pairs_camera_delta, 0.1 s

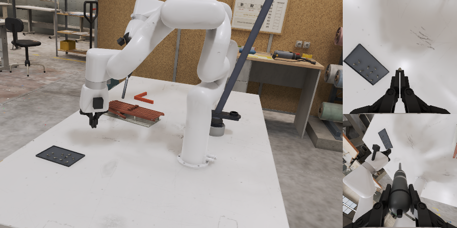R -168 -263 1350, -15 93 -34, 55 36 75, 35. L -299 27 1198, -17 87 46, 88 -7 46, 2. Camera 593, 10 -93 -35

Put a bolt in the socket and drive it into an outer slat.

R: position x=+0 y=-1 z=+0 rotation rx=-0.2 ry=+0.0 rz=+0.1 grip=-15 | L: position x=+26 y=-10 z=+10 rotation rx=+3.3 ry=+7.8 rz=+4.4 grip=-2
